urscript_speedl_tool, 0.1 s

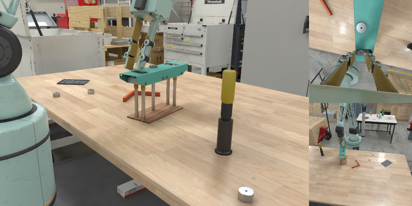R -64 169 1002, -27 92 -28, 72 0 -69, 42. Base. Camera 371, 0 30 96, 100 0 0

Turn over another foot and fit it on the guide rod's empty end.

speedl(in_tool([0.000, 0.000, 0.000, 0.00, 0.00, 0.00]), a=5)
rq_move(194)
set_base([0.000, 0.000, 0.00])
